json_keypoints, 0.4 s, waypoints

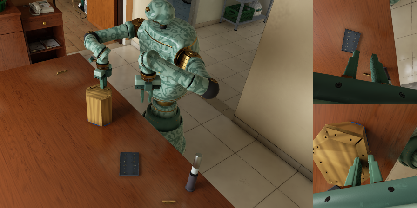R 459 -26 211, 0 1 -100, -86 -51 0, 16. L 429 332 342, 0 0 -100, -87 49 0, 24. Base. Camera 1064 1143 1133, -51 -59 -62, -80 60 9
{"right": {"points": [459.5, -26.8, 330.8, 474.4, -17.0, 210.8, 443.8, -35.4, 210.8]}, "left": {"points": [429.0, 332.3, 461.8, 409.9, 342.7, 341.7, 448.2, 321.2, 341.8]}, "base": [0.0, 0.0, 0.000]}

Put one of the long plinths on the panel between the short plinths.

{"right": {"points": [462.8, -24.7, 328.2, 474.9, -16.6, 208.2, 450.2, -31.5, 208.2]}, "left": {"points": [429.0, 332.4, 461.7, 409.9, 342.9, 341.7, 448.2, 321.3, 341.8]}, "base": [0.0, 0.2, 0.000]}
